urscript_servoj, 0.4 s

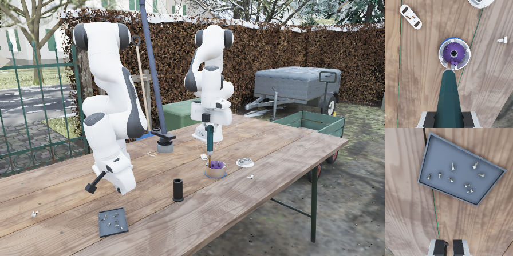R joints -48 2 21 153 25 29 -139, 425 -535 883, 7 21 -98, -100 2 -7, 9. L joints 49 4 1 128 0 48 -27, 407 -47 999, 0 0 -100, 97 23 0, 28. Camera 1232 -954 1387, -69 66 -30, 69 72 0
servoj([-0.8435, 0.0325, 0.3651, 2.6731, 0.4323, 0.5092, -2.4307]) # right
rq_move(225) # right
servoj([0.8475, 0.0763, 0.0169, 2.2325, 0.0021, 0.8302, -0.4790]) # left
rq_move(167) # left

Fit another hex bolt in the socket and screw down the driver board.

servoj([-0.8089, 0.2882, 0.2040, 2.5894, -0.0921, 0.2779, -2.1482]) # right
rq_move(224) # right
servoj([0.8475, 0.0751, 0.0169, 2.2308, 0.0025, 0.8338, -0.4794]) # left
rq_move(254) # left
